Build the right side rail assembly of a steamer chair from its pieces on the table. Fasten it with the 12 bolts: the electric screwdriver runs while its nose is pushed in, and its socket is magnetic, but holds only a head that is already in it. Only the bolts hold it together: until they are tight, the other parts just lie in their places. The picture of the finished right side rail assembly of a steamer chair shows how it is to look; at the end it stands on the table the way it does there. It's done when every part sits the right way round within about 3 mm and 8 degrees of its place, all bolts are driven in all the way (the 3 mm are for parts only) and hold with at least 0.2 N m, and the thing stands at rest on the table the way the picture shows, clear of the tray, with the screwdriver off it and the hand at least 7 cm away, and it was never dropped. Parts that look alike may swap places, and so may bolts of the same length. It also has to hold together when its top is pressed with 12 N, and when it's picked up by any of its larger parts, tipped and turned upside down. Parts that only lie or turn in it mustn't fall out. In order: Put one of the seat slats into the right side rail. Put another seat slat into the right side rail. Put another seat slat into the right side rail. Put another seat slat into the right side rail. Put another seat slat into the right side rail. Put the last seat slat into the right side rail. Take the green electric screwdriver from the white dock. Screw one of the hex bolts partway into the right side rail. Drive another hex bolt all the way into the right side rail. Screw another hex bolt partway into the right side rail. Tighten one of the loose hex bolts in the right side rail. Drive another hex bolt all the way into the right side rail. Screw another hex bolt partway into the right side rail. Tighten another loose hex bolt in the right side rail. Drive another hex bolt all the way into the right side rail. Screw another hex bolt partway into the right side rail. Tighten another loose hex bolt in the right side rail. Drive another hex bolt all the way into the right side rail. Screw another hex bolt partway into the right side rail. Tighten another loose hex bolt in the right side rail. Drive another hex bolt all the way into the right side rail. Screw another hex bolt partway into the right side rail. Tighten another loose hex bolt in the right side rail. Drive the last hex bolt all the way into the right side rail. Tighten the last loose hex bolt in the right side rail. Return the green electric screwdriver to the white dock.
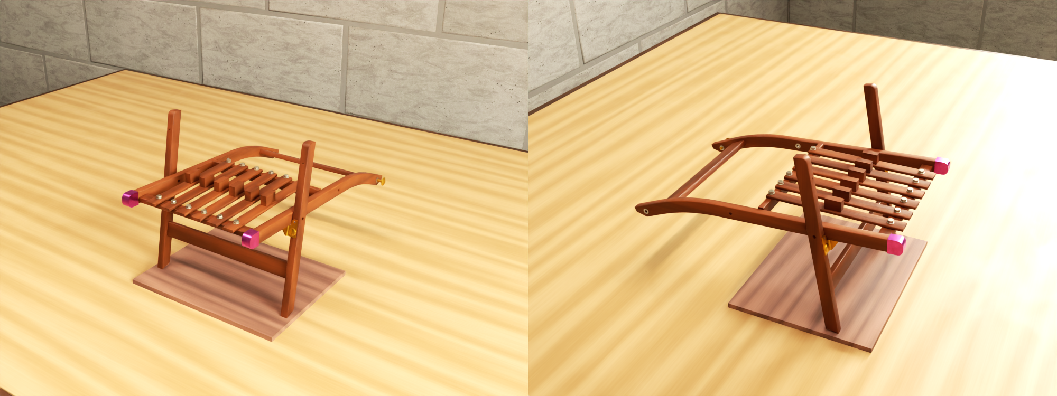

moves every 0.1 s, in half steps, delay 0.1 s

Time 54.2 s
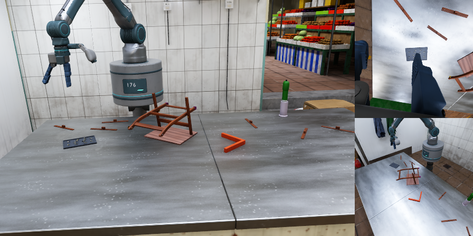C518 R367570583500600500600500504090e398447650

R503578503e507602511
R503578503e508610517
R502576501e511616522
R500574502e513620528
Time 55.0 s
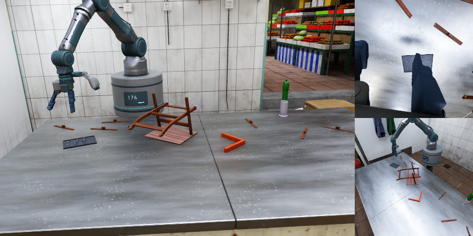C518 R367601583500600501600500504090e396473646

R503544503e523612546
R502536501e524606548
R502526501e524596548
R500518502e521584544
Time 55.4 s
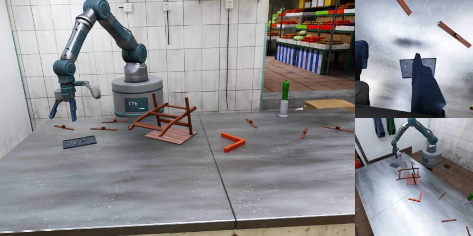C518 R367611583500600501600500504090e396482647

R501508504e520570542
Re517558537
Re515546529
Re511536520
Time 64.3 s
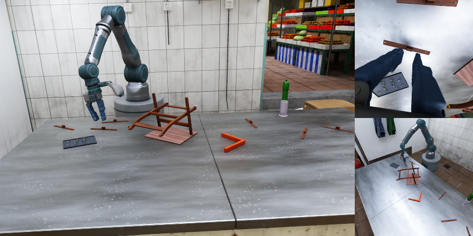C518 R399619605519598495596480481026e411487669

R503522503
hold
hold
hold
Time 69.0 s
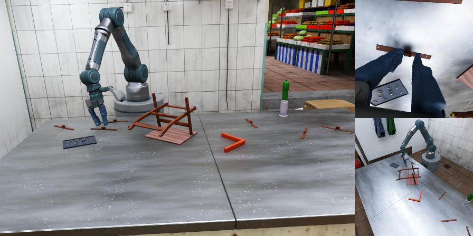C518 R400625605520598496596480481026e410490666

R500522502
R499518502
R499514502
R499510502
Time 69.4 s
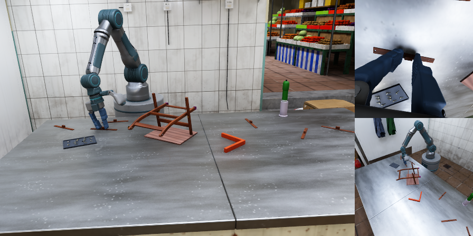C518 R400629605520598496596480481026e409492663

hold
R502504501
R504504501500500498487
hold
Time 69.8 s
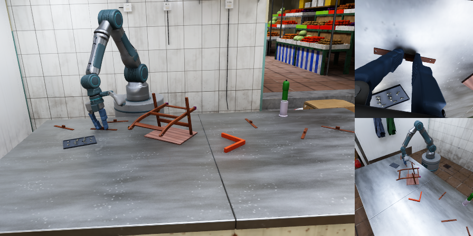C518 R400629605519598496596480481025e409492663

R502504501
hold
hold
hold
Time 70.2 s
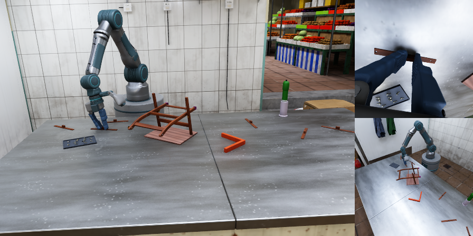C518 R400630605520598495596479481017e408492663

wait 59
R502494501
R502476501500498500500
R504448501500496500500
R509420502500492500500
R515404501500490498500
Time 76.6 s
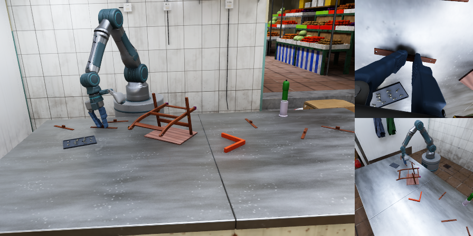C518 R400623605520598496596479483017e411488668

R520398499500488498500
R528398496500484498500
R537398493500480498500
R549402491501478498500
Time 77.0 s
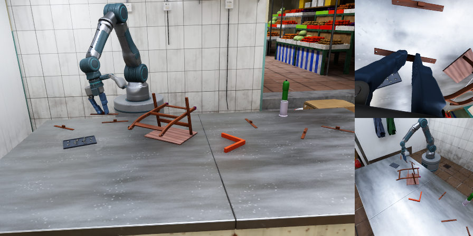C518 R405603604521598497597478492017e416482679

R559408488501478498500
R567416486500476498500
R575422487500474498500
R583430485500472498500
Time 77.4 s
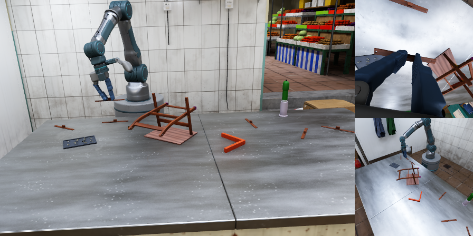C518 R416585601522598500597478508017e422479684

R589436483500472498500
R592444480499470496500
R594450480499470496500
R596460480501470498500
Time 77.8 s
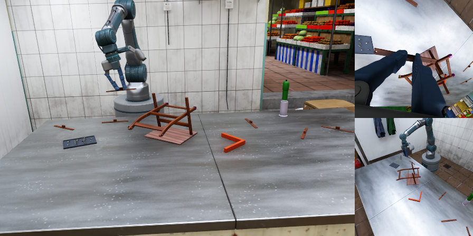C518 R434573597522597505593477528017e428479684

R598466479501470498500
R602472478500468498500
R604478478500468498500
R604484478500468500500
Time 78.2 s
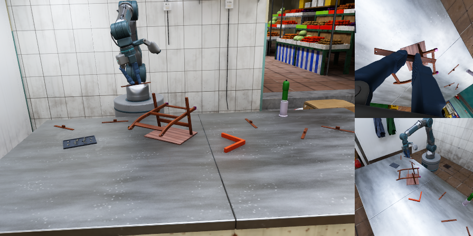C518 R454566592521597510585477548017e434482677

R604492478500468500500
R604498478500468500500
R602506478500468500500
R594514480498468500500
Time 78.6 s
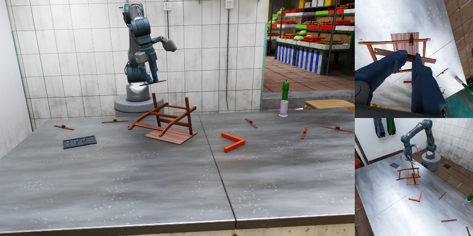C518 R476565587517597515572478565017e443487668

R580524483498468500500
R563530487498472500500
R543536492500476500500
R524536496500484500500
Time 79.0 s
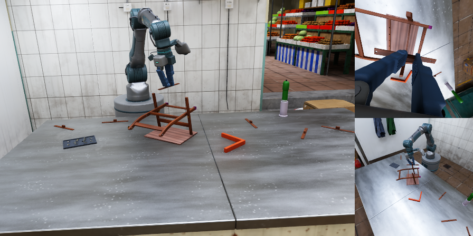C518 R491571584512598517557479579017e451494660

R508532500500492498500
R500522502
hold
hold
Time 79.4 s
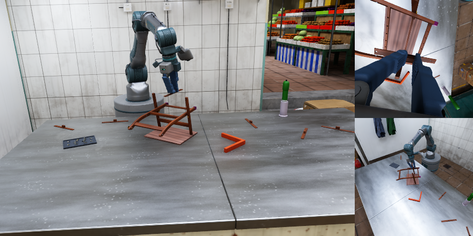C518 R494577583512598518552478582017e452495659

hold
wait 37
R497508503
R497522503
R497538505
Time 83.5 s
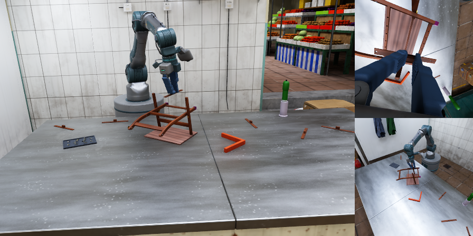C518 R494579583512598518552478582017e452495658

R497548505
R497550505
R499544502
R499532502
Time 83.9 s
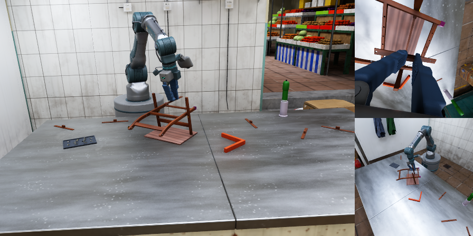C518 R493588584512598518552478582017e453497657

R499524502498500499500
R499514502
hold
hold
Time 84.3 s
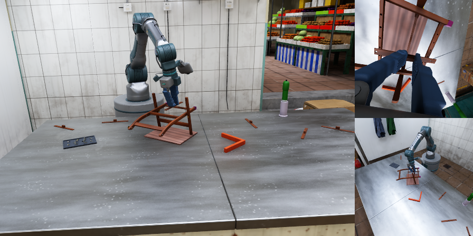C518 R494593584512598517552479583017e453497656

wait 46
R499504504
R499512504
R499516504500502500500
R499514502
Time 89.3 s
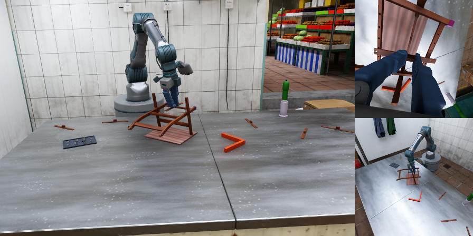C518 R494595584512598517552479583017e454498656

R497510503
R497506503
R499502502
hold
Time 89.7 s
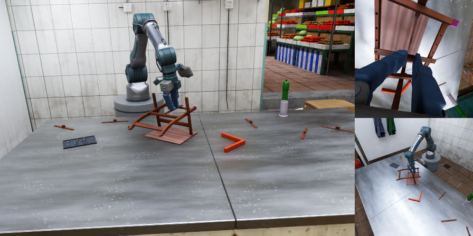C518 R494598584512598517553479582017e454498655

R498498500
hold
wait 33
R499498502498498500500
R499500504
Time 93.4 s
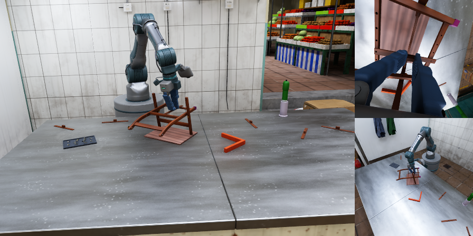C518 R494598584512598517553479582017e454498655

R499502504
hold
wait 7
R499500502500500500515
R499500502500500500506
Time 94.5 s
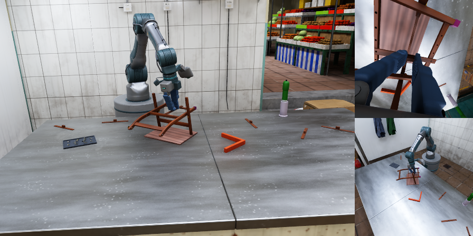C518 R494598584512598517552480583017e454498656

hold
hold
R498502500500500500503
R499498502
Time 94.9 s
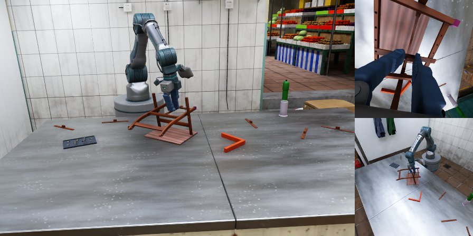C518 R494598584512598517552480583023e454498656

R499494502
R499490502
R499482504
R499476504
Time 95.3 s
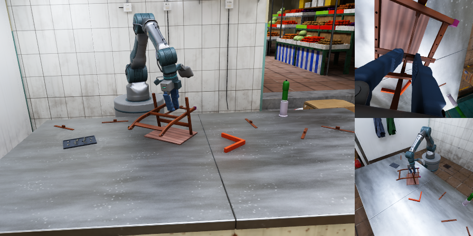C518 R494597584511598517552480583026e454498656

R499474504
R499476502
R499476502
hold
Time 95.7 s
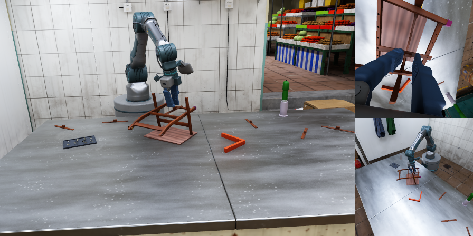C518 R494592585512598517552480583026e453496658

R499490502
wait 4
R498498500
hold
hold
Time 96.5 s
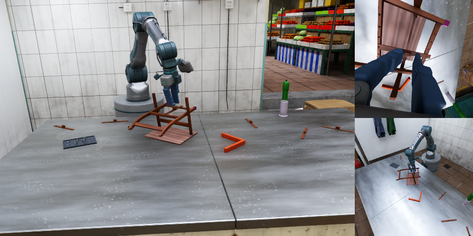C518 R494591585512598517552480583026e453496658

hold
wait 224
R499488502
R497468503
R485446506
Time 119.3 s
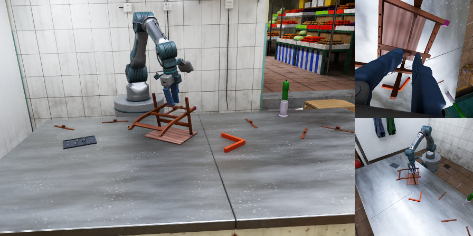C518 R494589585512598517552480583026e453496658

R467426508
R441424512500508500500
R417434515500522500500
R402452519500534500500
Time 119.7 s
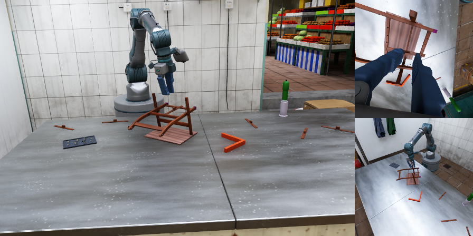C518 R486577586512598516555480581026e449492663

R394462521500536500500
R392472521502534500500
R392478521502534500500
R392486521500534502500
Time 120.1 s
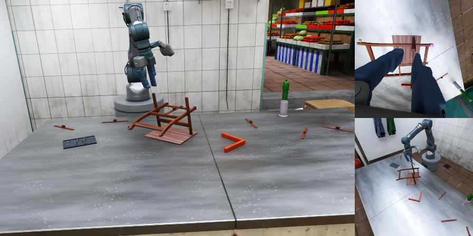C518 R462570591517598512575479562026e436483674

R391490524500532502500
R391496524500530502500
R390498522500530500500
R390502522500530502500
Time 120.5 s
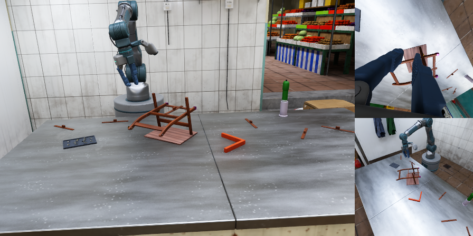C518 R443569594519598509586479546026e431481680

R390504522500530502500
R392508521500530502500
R392510521500530502500
R392512523500528502500
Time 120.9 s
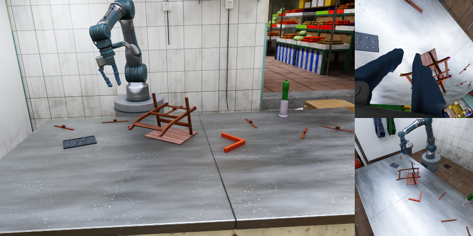C518 R418570599521598504595478524026e423479685

R392516523500528502500
R394520523500530502500
R394524521500530502500
R394526521500530502500
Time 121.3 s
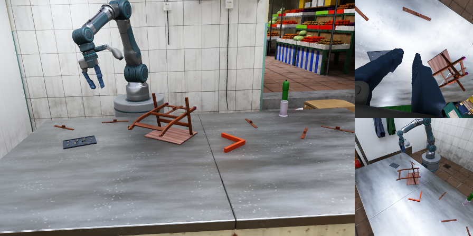C518 R399574603522598500597478507026e418479686

R394528521500530502500
R396530520500530502500
R400534521500530502500
R402540521501532504500
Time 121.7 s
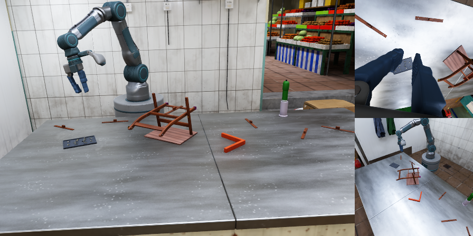C518 R375581608522597496596478483026e408481684

R404548520501532504500
R406554520500532502500
R410562519500532502500
R415570516500528502500
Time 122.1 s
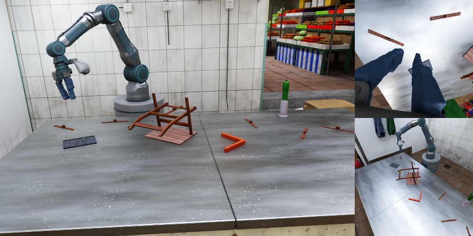C518 R355592612520598492590478462026e398485681

R427578513500520502500
R445584509500512502500
R469584507
R486578503
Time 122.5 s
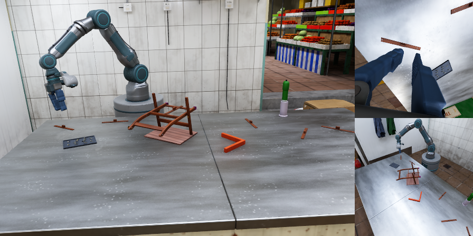C518 R343609614519598490585478453026e387493676

R497566503
R499552502
R500538502
R502524501
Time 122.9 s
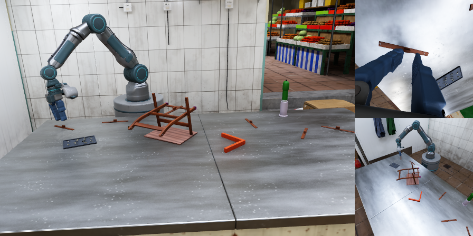C518 R342620614519598490586479453026e384496673

hold
hold
hold
hold
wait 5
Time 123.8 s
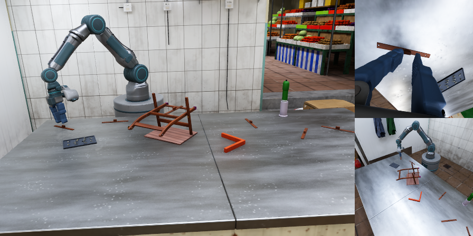C518 R342622614519598490586479453026e383497671

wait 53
R500504502
R500512502500502502500
R500520502
R500522502
R500522502
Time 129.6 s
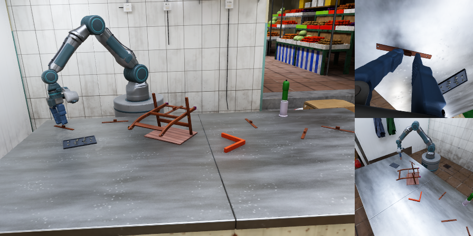C518 R342625614518598490585480452026e381499670

R499518502
R500514502
R500510502
R500504502
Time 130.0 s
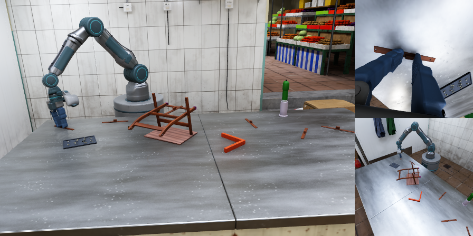C518 R342629614518598490585480452026e380501669

hold
hold
R502504501498500500487
hold
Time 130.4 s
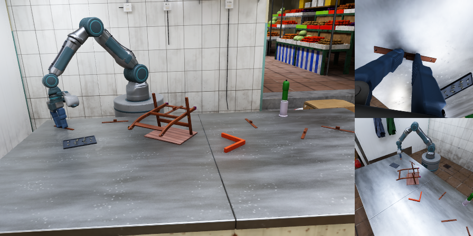C518 R342629614517598490585480452024e380501669

hold
R502502501500500498500
hold
hold
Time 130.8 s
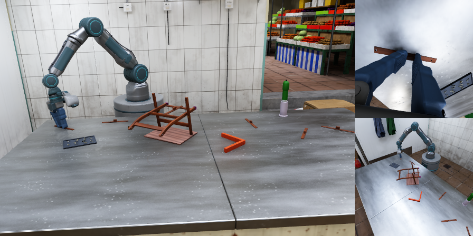C518 R342630614517598490585480452017e380501669

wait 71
R504490501
R504472501
R506444501500496500500
R510416500500490500500
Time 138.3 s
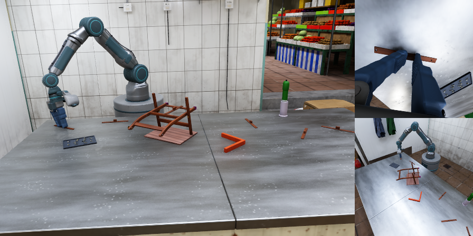C518 R342627614517598490585480452017e382498671

R520400497500486500500
R534396496500484500500
R550400494500482498500
R563404489500478498500
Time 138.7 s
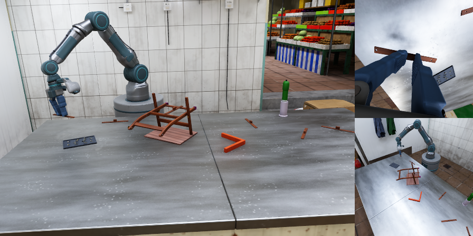C518 R347607613518598491590480461017e391490677

R573412487500476498500
R581420487500476498500
R587430486500476498500
R592436482500476498500
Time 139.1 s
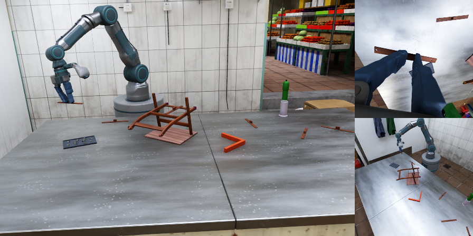C518 R359592611519598493594480474017e400485681

R596442480501476498500
R600448479500476498500
R602454480500476498500
R605460482500474498500
